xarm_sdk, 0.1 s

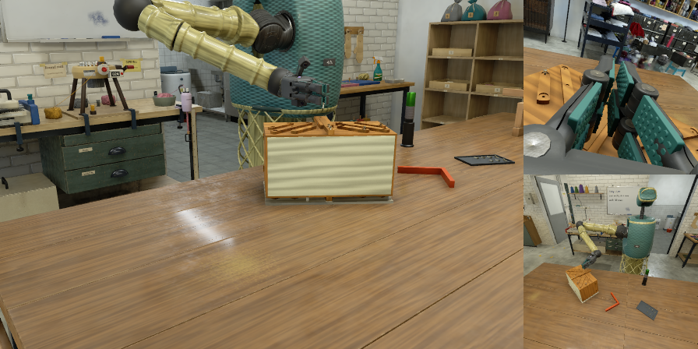R 657 -443 246, 98 -17 -5, -17 -99 -1, 6. Base. Camera 1551 -1231 387, -79 54 -29, 56 83 -1
arm.set_servo_cartesian([656.8, -442.7, 246.3, -167.4, -87.3, -22.2])
arm.set_gripper_position(47)
base.move(0.0, 0.0, 0.0)

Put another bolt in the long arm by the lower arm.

arm.set_servo_cartesian([646.9, -474.0, 239.9, -13.3, -87.8, -185.9])
arm.set_gripper_position(3)
base.move(-0.1, 0.0, 0.0)
